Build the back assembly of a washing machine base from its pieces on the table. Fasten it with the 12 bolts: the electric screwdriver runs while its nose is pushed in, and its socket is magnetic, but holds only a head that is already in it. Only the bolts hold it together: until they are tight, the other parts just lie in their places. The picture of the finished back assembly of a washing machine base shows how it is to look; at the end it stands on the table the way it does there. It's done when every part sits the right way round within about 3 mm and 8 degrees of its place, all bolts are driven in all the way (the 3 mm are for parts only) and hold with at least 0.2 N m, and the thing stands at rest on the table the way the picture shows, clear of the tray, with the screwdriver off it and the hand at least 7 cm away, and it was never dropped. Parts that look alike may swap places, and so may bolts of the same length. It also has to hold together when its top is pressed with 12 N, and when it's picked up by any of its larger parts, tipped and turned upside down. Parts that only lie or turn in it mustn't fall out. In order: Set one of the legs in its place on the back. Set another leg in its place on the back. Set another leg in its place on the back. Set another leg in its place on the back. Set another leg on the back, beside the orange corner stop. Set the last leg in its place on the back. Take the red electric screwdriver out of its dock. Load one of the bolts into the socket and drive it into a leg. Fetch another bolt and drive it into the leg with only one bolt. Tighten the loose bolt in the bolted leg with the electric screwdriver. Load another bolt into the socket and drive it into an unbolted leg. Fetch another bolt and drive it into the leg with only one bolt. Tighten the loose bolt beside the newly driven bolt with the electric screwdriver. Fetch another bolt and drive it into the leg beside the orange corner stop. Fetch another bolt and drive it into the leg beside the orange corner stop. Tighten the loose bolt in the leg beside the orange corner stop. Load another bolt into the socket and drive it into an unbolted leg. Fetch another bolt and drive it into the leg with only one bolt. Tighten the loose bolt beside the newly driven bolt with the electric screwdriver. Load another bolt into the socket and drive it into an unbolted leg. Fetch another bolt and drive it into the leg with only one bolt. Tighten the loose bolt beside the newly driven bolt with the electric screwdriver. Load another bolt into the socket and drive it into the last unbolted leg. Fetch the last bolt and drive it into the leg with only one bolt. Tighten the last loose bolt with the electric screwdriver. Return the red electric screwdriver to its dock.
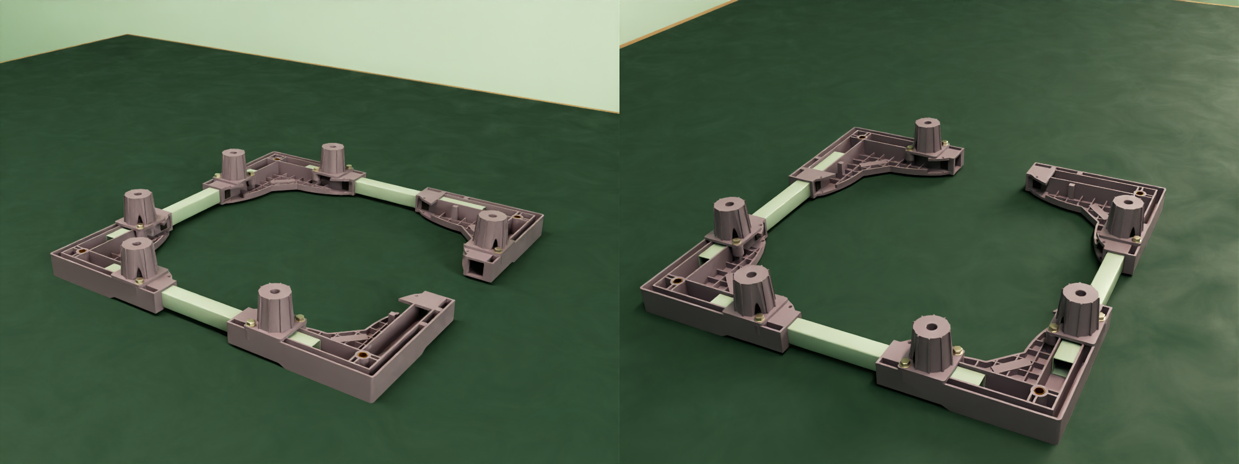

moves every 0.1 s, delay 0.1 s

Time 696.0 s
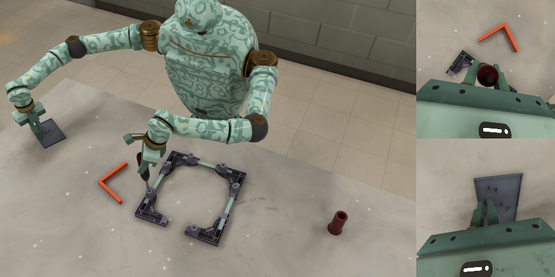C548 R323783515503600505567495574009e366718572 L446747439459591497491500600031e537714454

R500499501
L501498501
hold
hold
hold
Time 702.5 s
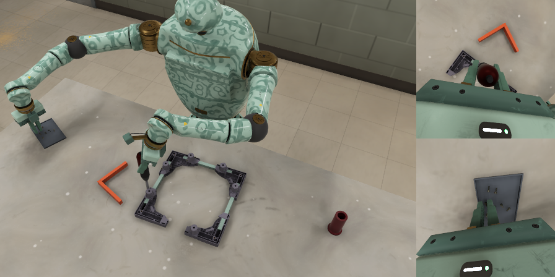C548 R323783515503600505567495574009e366718572 L446747439459591497491500600031e537713454

hold
hold
hold
hold
hold
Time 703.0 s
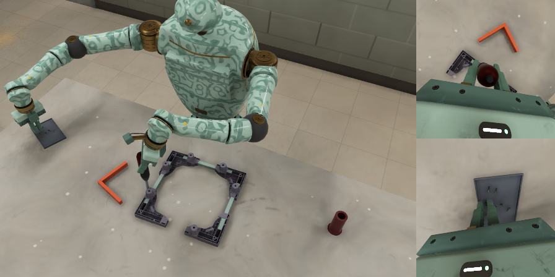C548 R323783515503600505567495574009e366718572 L446747439459591497491500600031e537713454

hold
hold
hold
hold
hold
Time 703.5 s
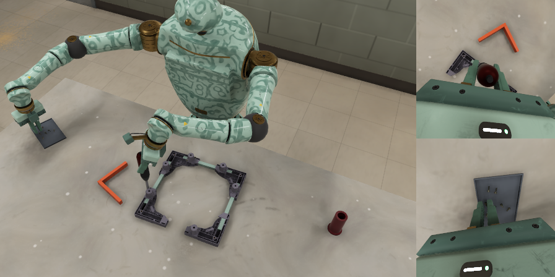C548 R323783515503600505567495574009e366718572 L446747439459591497491500600031e537713454

hold
hold
hold
hold
hold
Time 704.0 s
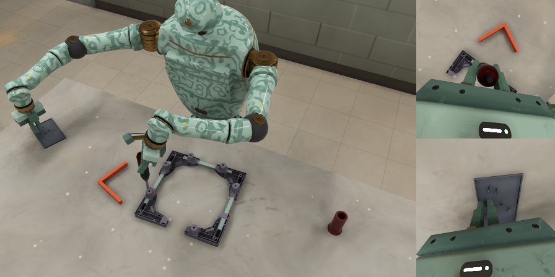C548 R323783515503600505567495574009e366718572 L446747439459591497491500600031e537713454

hold
hold
hold
hold
hold
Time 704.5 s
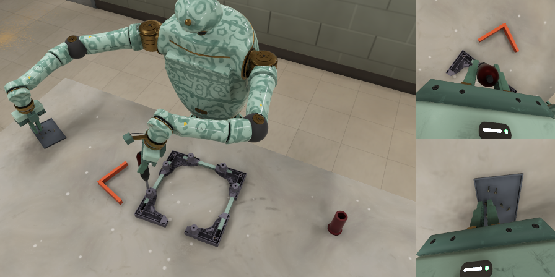C548 R323783515503600505567495574009e366718572 L446747439459591497491500600031e537713454

hold
hold
hold
hold
hold
